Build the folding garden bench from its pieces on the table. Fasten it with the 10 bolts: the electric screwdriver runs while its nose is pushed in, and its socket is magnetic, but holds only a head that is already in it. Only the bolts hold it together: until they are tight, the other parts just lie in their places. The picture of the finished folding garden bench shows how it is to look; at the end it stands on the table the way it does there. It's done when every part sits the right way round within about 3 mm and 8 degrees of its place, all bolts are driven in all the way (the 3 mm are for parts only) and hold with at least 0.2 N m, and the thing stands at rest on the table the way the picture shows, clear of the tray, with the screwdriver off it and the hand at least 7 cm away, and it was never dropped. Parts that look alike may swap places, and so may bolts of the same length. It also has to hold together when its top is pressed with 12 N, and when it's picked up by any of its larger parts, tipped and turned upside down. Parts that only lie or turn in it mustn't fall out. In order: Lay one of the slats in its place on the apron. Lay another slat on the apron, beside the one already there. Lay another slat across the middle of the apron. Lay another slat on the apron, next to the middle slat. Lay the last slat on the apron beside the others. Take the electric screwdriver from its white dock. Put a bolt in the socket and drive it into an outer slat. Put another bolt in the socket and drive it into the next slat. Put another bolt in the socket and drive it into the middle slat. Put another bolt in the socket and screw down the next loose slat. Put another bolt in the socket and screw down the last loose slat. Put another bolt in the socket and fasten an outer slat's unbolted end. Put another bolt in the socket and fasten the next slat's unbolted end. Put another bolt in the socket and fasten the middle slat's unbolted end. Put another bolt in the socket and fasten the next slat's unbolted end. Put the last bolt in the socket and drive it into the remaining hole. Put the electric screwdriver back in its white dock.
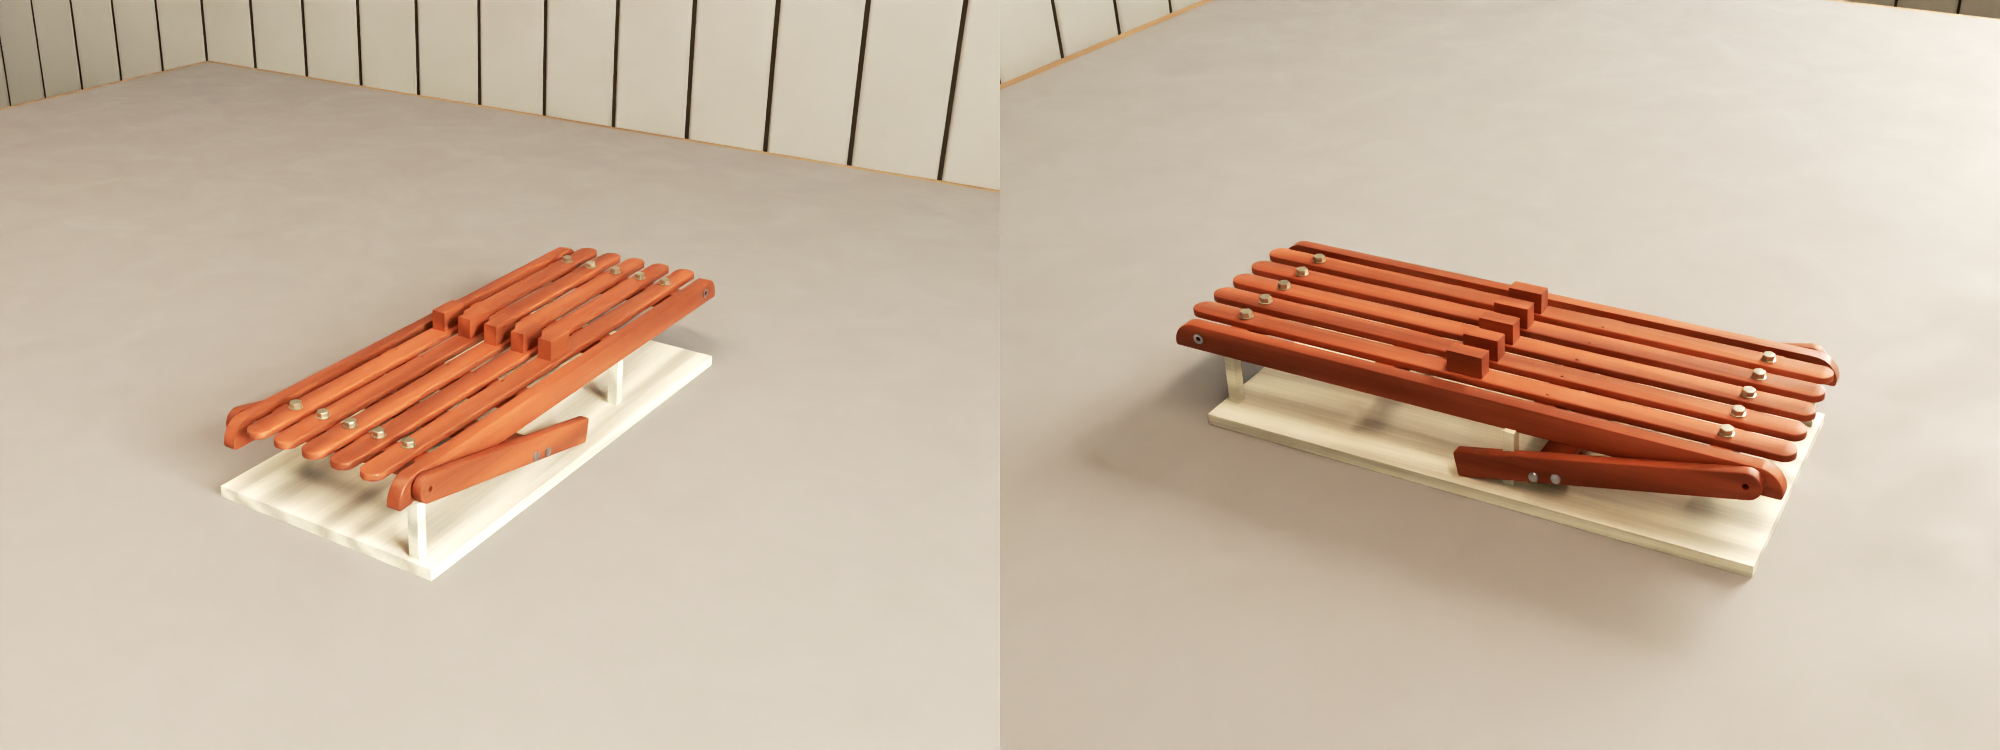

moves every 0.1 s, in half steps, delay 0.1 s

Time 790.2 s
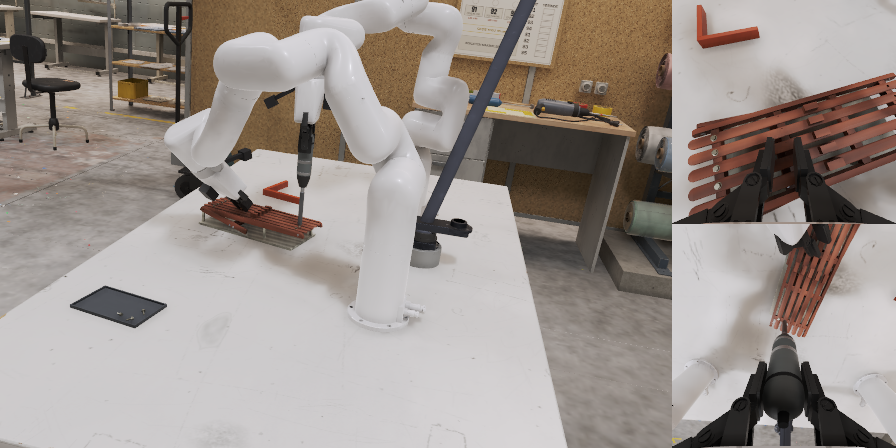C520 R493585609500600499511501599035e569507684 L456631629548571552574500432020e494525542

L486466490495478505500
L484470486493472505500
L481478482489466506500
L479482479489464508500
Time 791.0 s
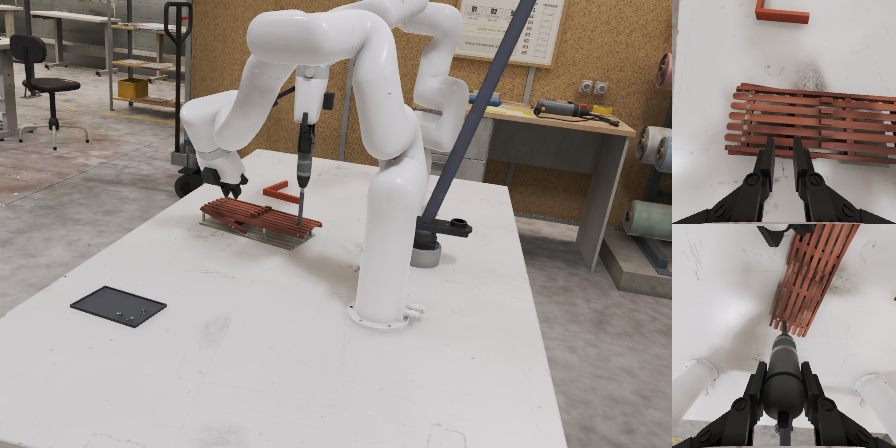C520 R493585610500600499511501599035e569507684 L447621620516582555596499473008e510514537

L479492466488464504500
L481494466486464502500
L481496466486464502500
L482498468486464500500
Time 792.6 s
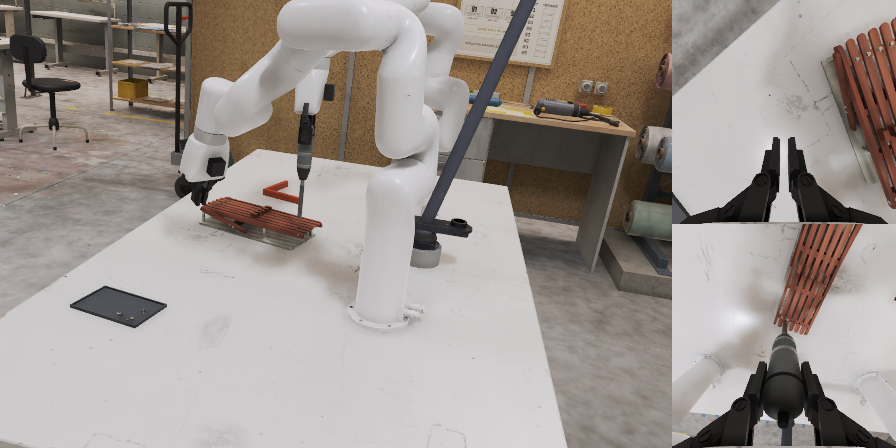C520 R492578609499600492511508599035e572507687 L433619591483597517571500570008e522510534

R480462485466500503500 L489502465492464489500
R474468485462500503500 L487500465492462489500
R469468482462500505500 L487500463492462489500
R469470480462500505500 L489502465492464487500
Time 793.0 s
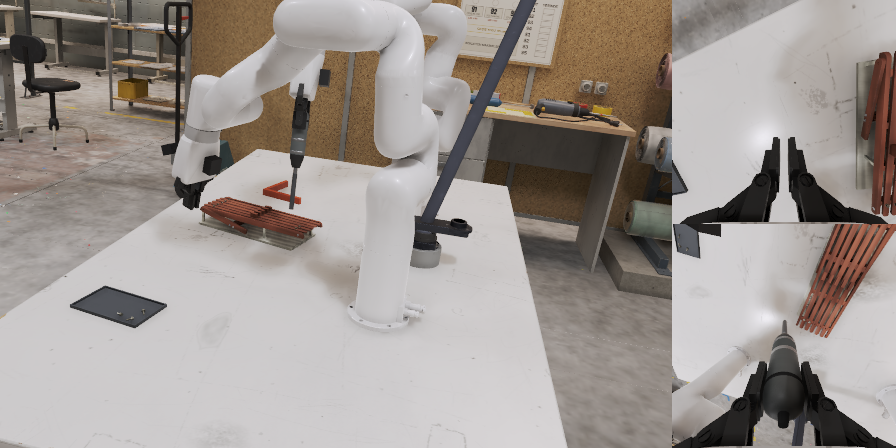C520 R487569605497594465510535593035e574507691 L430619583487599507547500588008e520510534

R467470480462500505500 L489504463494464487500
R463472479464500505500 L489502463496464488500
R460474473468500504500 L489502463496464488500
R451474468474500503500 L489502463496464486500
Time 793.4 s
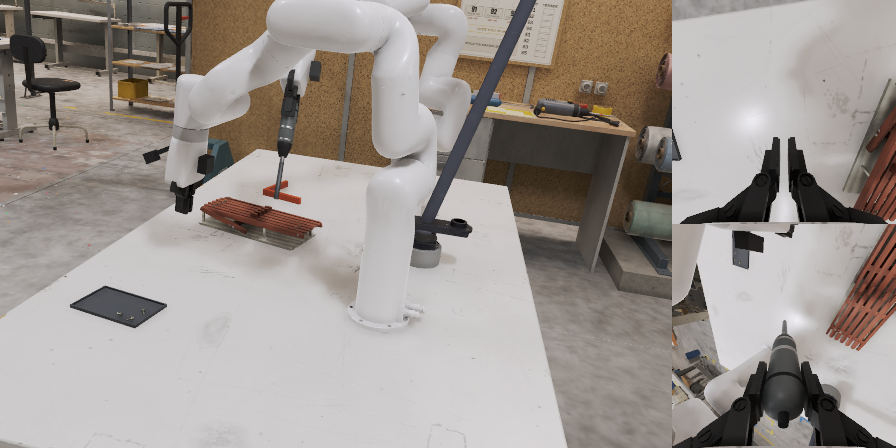C520 R479564600494582443508557581035e573507691 L428619575495600501522500598008e517511535

R447474463480502503500 L491502465498464486500
R450486456 L489502463498462488500
R456496456494500501500 L489502465500464488500
R469504466 L489502467500464486500
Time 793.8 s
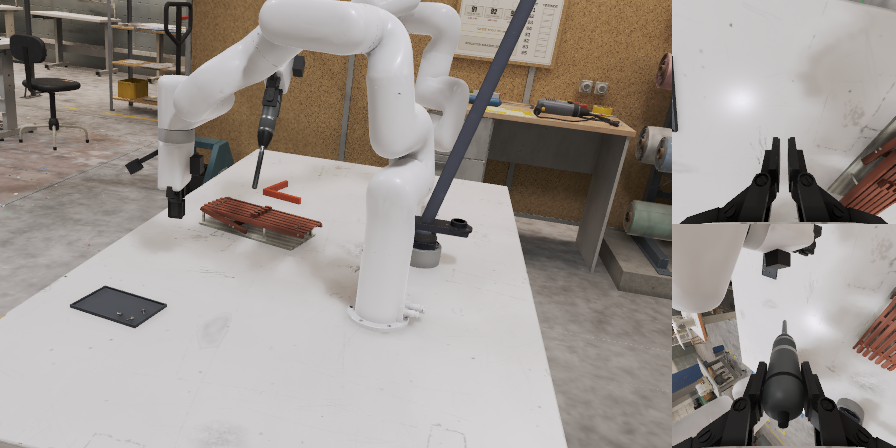C520 R470561593493577436508564576035e565507683 L426620569503600500498500600008e513513535

R481506478 L489504463502464486500
R494506489 L491504467502464488500
L491502465502464488500
R500498500 L491502465504464487500
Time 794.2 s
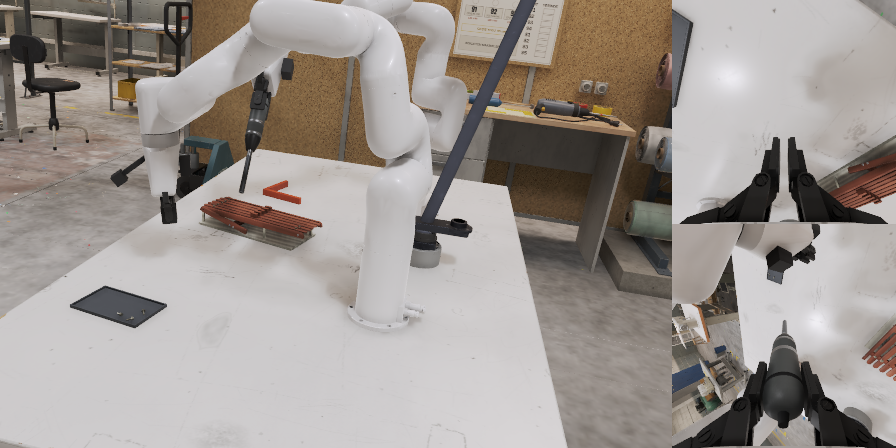C520 R466562588493576435508565576035e563508680 L424620561513599504472500596008e509514534

L491502465505464489500
L491506463505462491500
R500498500 L489502463503462494500
L489504461501462496500
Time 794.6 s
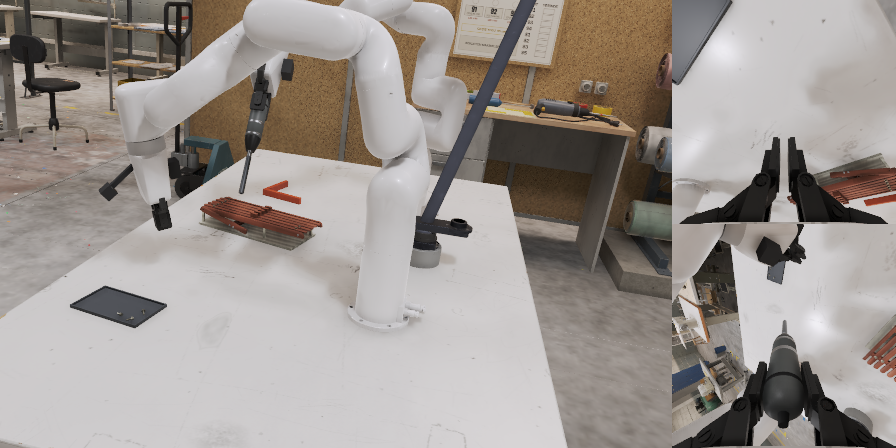C520 R466562588493576435508565576035e563508680 L422621554518598511447500585008e506515533

L491504465502464498500
L493506465500462500500
L491506463500460502500
L491504463500462500500
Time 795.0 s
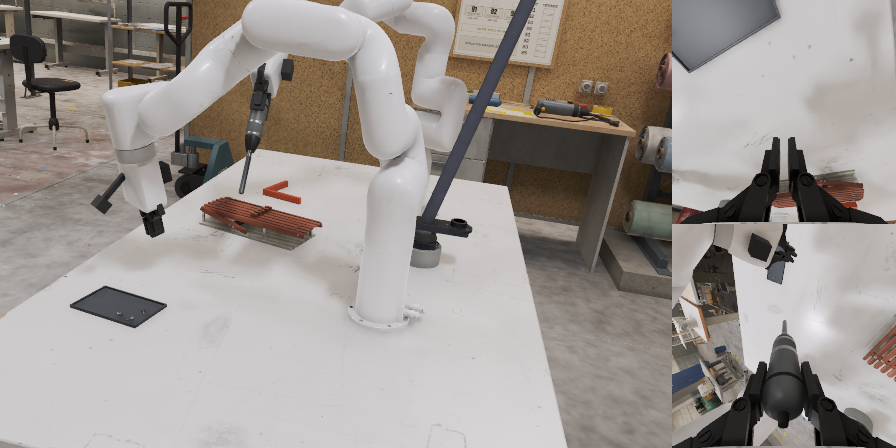C520 R466562588493576435508565576035e563508680 L420622546515597516425501566008e507515531

L491506461500462500500
L491506463500462500500
L493508461500462500500
L493506461500460500500
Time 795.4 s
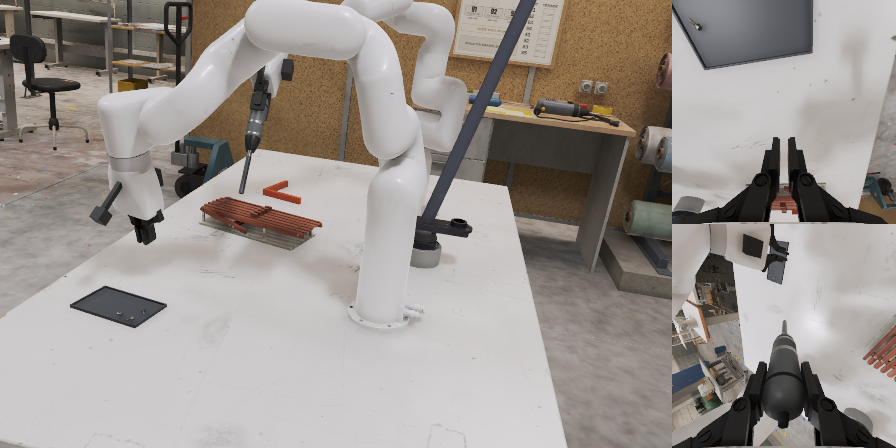C520 R466562588493576435508565576035e563508680 L418623538510597520410501543008e507515529

L493506463500462502500
L493506463500462502500
L493510463500462500500
L493508461500460500500
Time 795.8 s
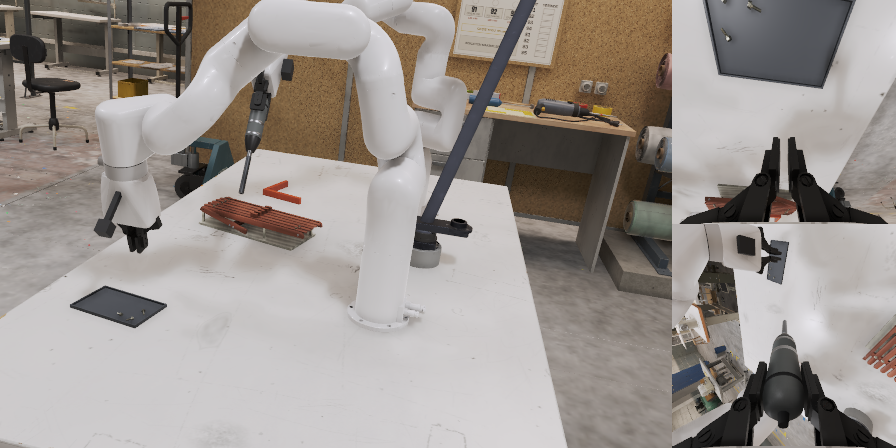C520 R466562588493576435508565576035e563508680 L417625530504597522401500516008e507514528

L493508461500460500500
L495508462500462500500
L495510462500462500500
L497512464500462500500
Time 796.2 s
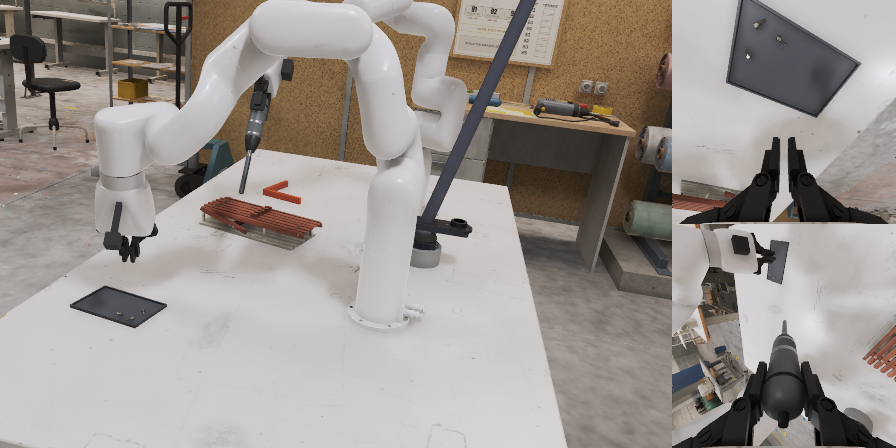C520 R466562588493576435508565576035e563508680 L415627521498597522401501487008e507515527

L497512462500462500500
L497514460498460500500
L497514466498462502500
L499516466500462500500
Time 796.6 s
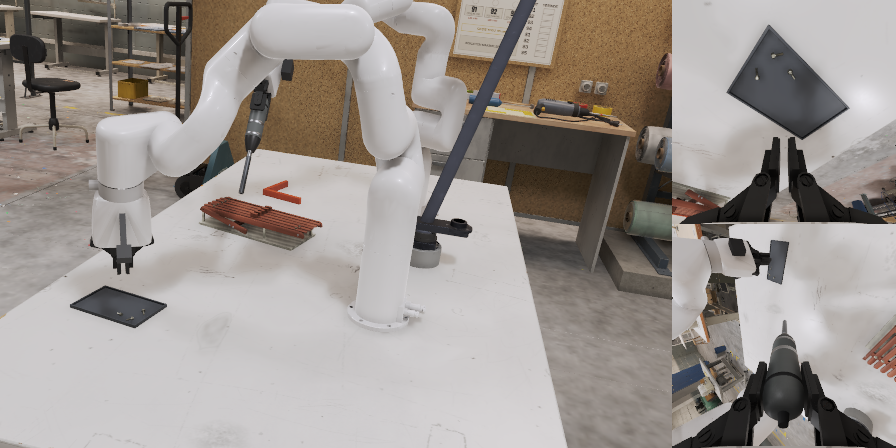C520 R466562588493576435508565576035e563508680 L414629514491598520409501459008e506515526

L501518464500462500500
L499522466500462500500
L502524471500464500500
L505528475500466500500
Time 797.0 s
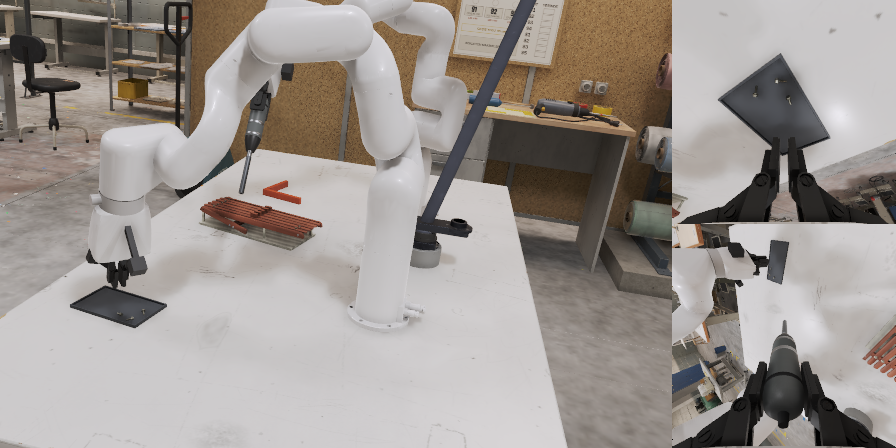C520 R466562588493576435508565576035e563508680 L414633507486597518423501436008e504516526

L504528481498472502500
L503528490498482500500
L501524496500490500500
L502516498500494500500
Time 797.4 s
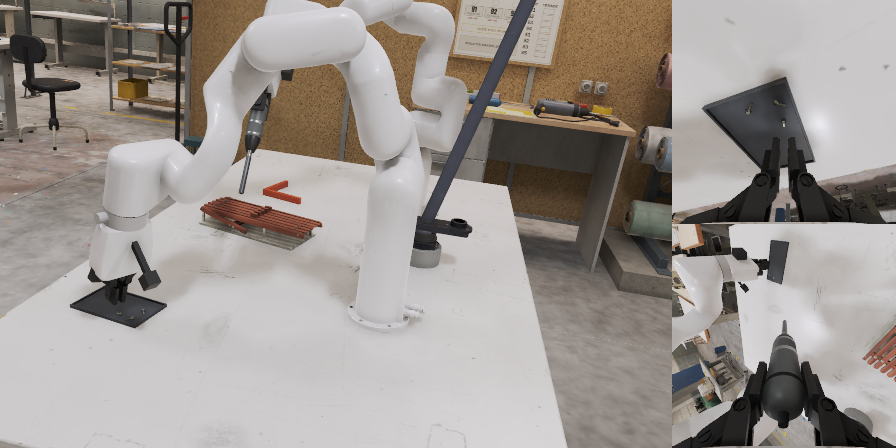C520 R466562588493576435508565576035e563508680 L415639503483598514436500423008e501518527

L502510498
hold
hold
hold
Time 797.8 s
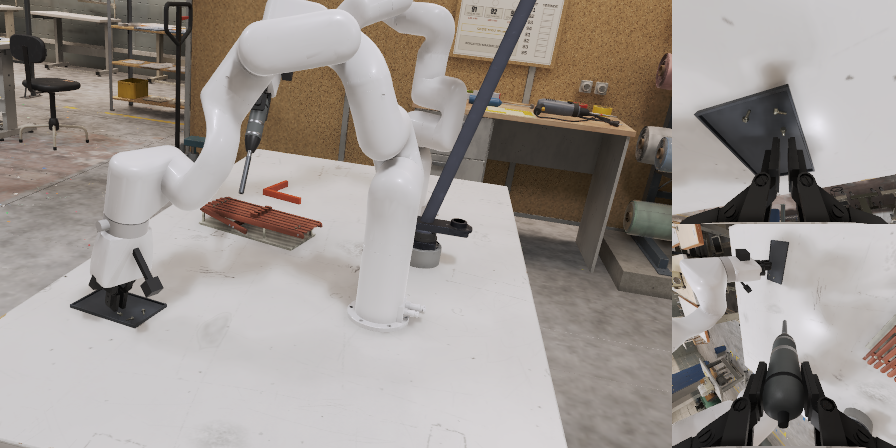C520 R466562588493576435508565576035e563508680 L415641503483598514437500422008e501518527

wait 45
L500500502500498500500
L500502502500494500500
L500502502500492500500
L498502502500492500500
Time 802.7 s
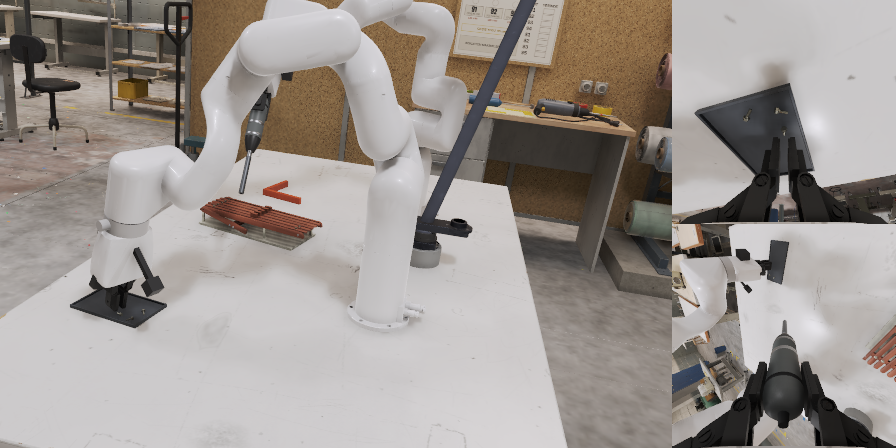C520 R466562588493576435508565576035e563508680 L415641503483598513440500420008e501518527

L498502502
L500504502500498500500
L500504500
L500508502
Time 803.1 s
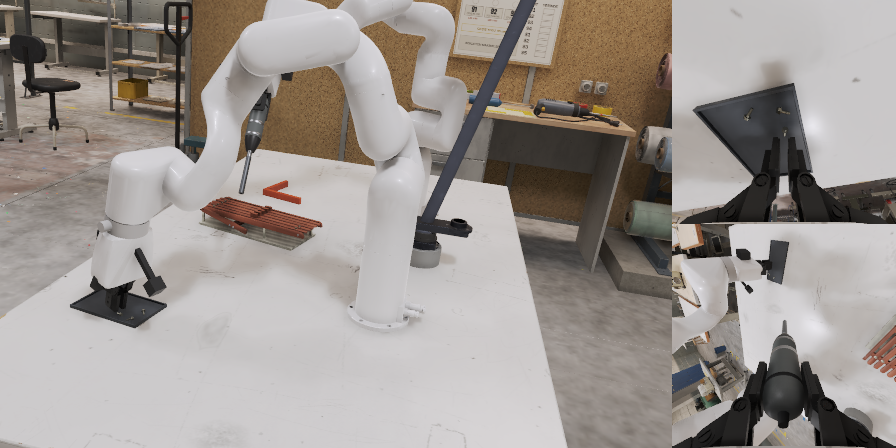C520 R466562588493576435508565576035e563508680 L415642503482598513442500418008e500518527

L500508500
L500506500
L500506500
hold
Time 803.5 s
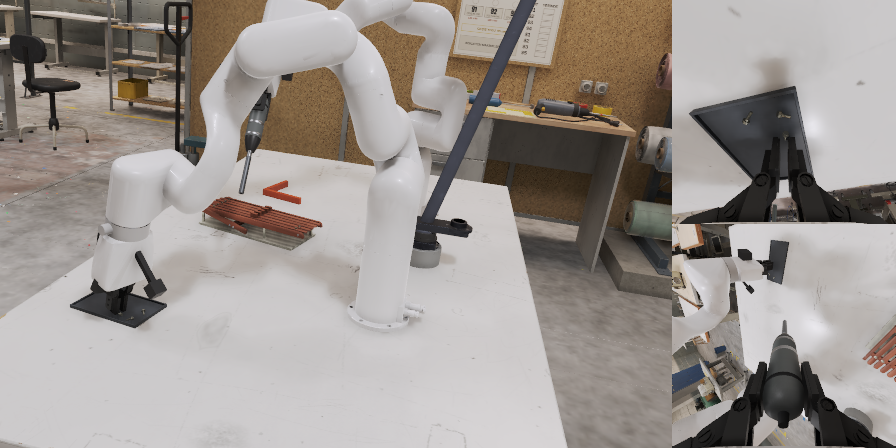C520 R466562588493576435508565576035e563508680 L415643503482598513442500418008e499519527

L500504498
L500502498
hold
hold
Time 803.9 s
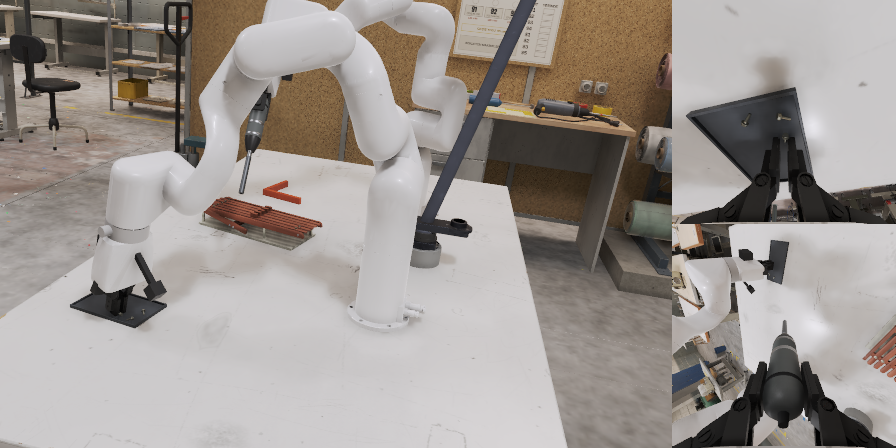C520 R466562588493576435508565576035e563508680 L415644503482598513442500418008e499519527

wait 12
L500502500500500500495
hold
hold
L500502500500500500494
hold
hold
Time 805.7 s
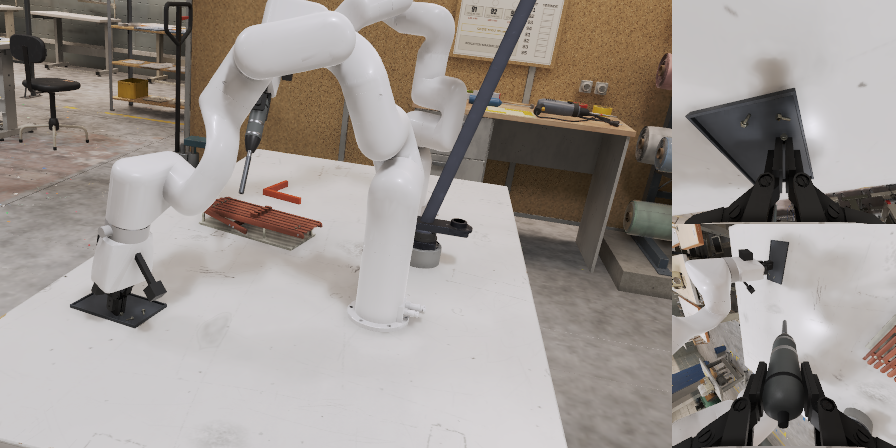C520 R466562588493576435508565576035e563508680 L415644503482598513442500418002e499519527

hold
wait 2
L500500502
hold
L500496500
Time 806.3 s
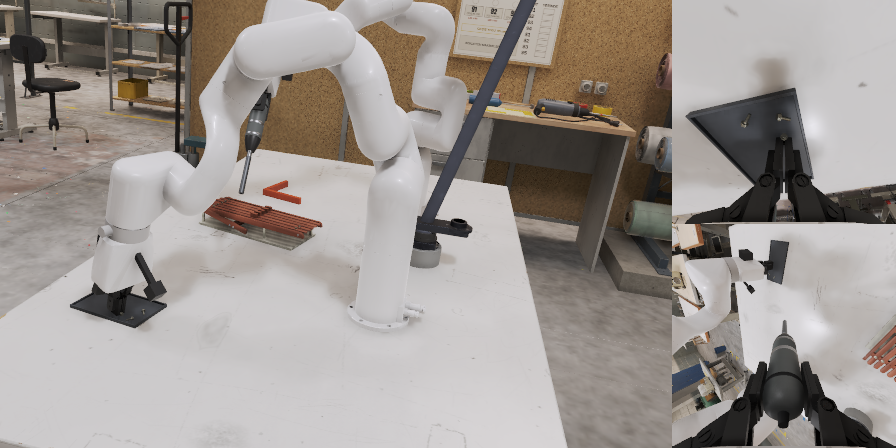C520 R466562588493576435508565576035e563508680 L415644503482598513442500418002e499519527

L500492500
L500488500
L500486500
L500488500
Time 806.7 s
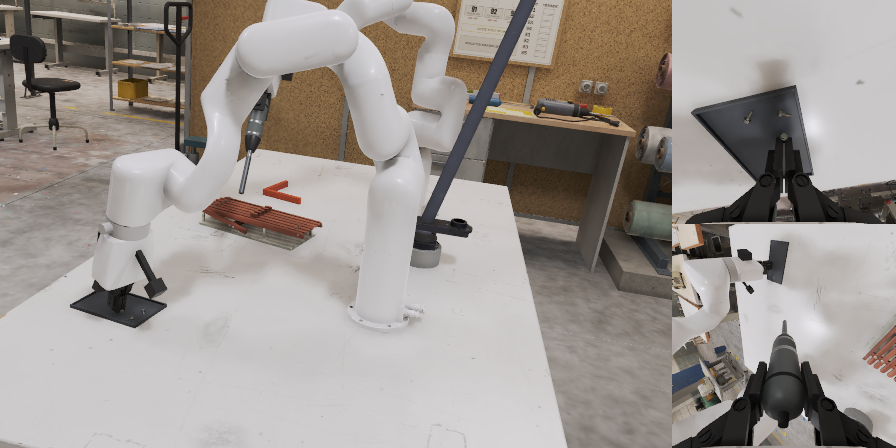C520 R466562588493576435508565576035e563508680 L415642503482598513442500418002e500518527

L498490500
hold
hold
hold
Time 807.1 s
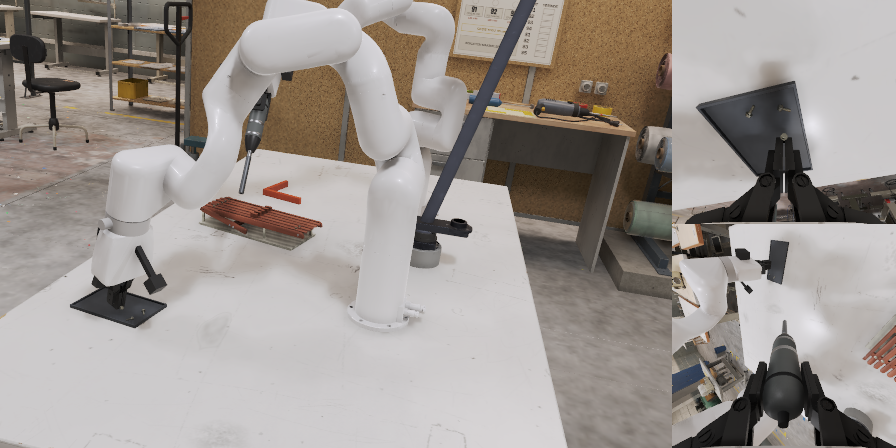C520 R466562588493576435508565576035e563508680 L415641503482598513442500418002e501518527

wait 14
L500498498
L500496498
L500490500500504500500
L502484502498510500500
L502480502496516499500
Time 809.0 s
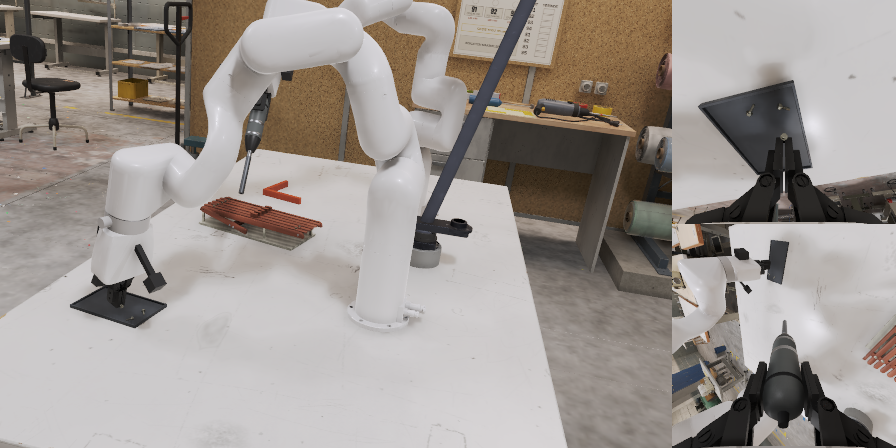C520 R466562588493576435508565576035e563508680 L415638503483598513438499421002e502517527

L504480501496524499500
L505478503496532499500
L507480505494536499500
L509482509494538499500
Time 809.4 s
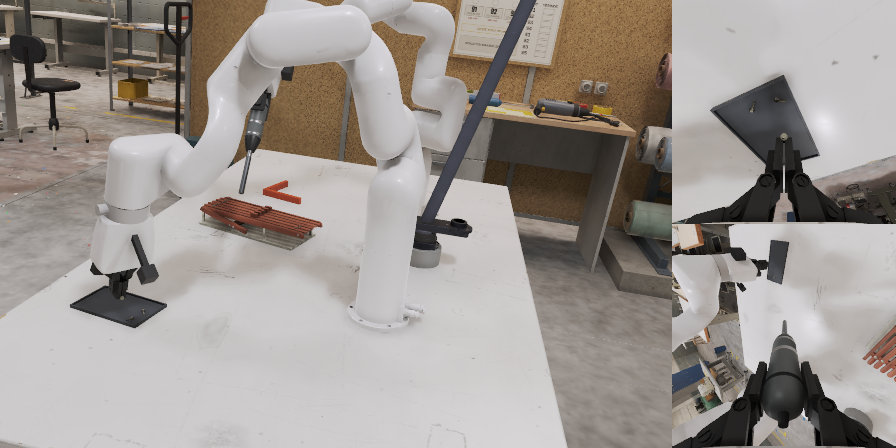C520 R466562588493576435508565576035e563508680 L416634504486598513424497435002e505515527

L511486509494538499500
L513486508494538499500
L511486509492536499500
L511488509492536501500
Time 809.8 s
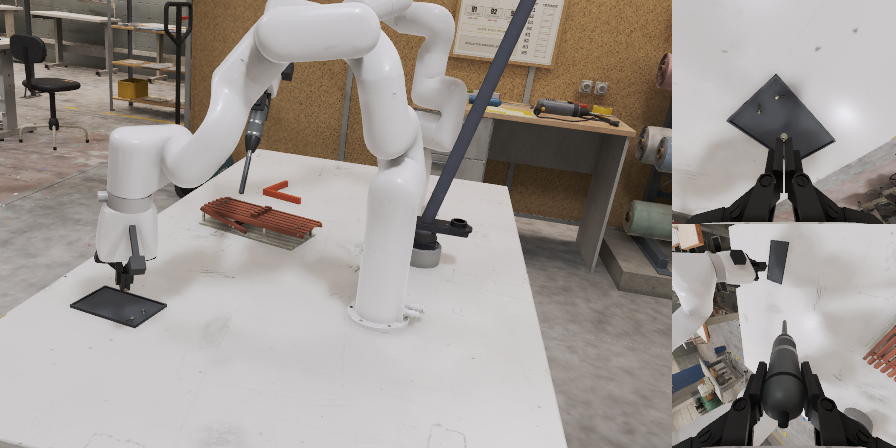C520 R466562588493576435508565576035e563508680 L419631506490599511409495459002e509514526

L516490512494538501500
L514488510494538501500
L514490512494536501500
L514492512492538503500
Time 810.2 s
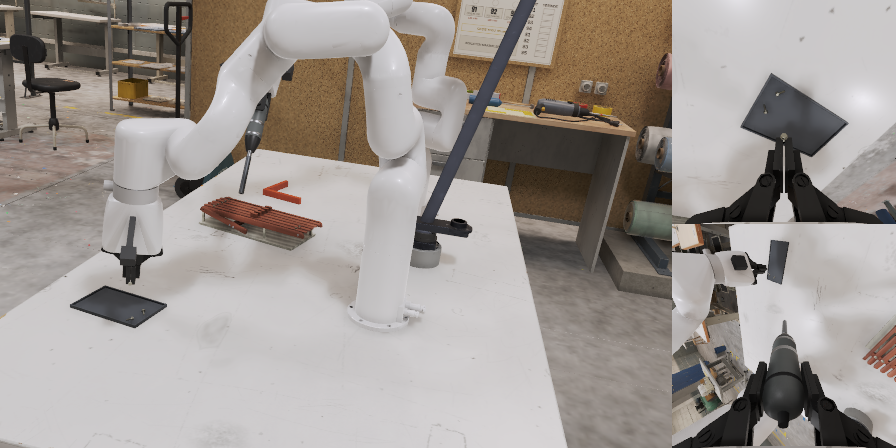C520 R466562588493576435508565576035e563508680 L422629508491599508401492489002e513512525

L514492510492538503500
L514490512495538505500
L514492512495536505500
L514494510495538505500
